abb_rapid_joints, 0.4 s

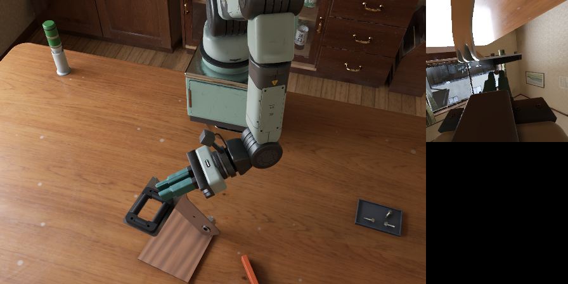R joints -25 45 -1 128 -97 70 -10, 449 -59 225, 52 -79 -31, 83 56 -5, 11. Camera 923 170 1002, -62 -16 -77, -26 96 1
MoveAbsJ [-24.7,45.1,-0.9,127.6,-96.9,70.3,-10.2], vmax, fine, tool0;
g_MoveTo 10.7;

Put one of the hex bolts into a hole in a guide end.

MoveAbsJ [-29.4,54.1,-2.9,125.4,-96.4,82.8,-2.4], vmax, fine, tool0;
g_MoveTo 0.4;
